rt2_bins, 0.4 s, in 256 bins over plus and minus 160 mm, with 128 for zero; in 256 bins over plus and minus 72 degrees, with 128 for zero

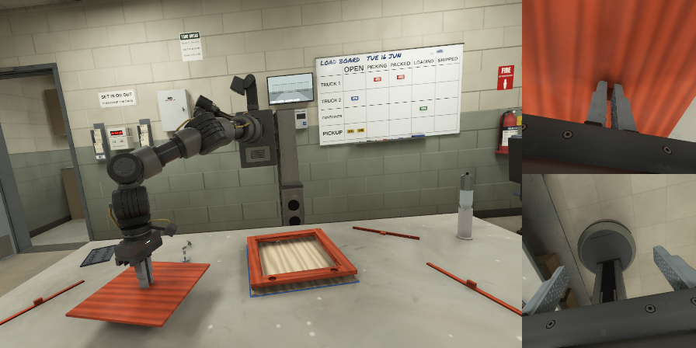R 373 -106 353, 0 0 -100, 0 -100 0, 110. L 351 783 84, 0 0 -100, 23 97 0, 7. Base. Camera 31 1355 428, 1 -99 -16, -100 1 -9

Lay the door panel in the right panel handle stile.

0 128 130 128 128 128 129 0 124 129 128 127 127 129 255 127 128 129
